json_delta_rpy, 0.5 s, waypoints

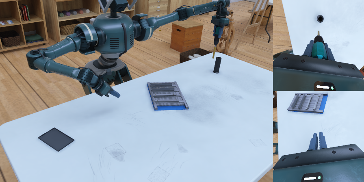R 423 -248 898, 13 74 -66, 99 -17 1, 8. L 391 593 1054, 0 0 -100, 99 -11 0, 34. Base. Camera 1356 -873 1575, -67 54 -50, 62 79 3

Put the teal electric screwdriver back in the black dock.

{"right": {"position": {"x": 0.0, "y": -0.3, "z": -0.2}, "grip": 0.08}, "left": {"position": {"x": 3.6, "y": 59.8, "z": 3.7}, "rotation": {"roll": 0.3, "pitch": -0.7, "yaw": -0.4}, "grip": 0.00}, "base": {"forward": -0.1, "left": 0.0, "turn_left": 0.0}}
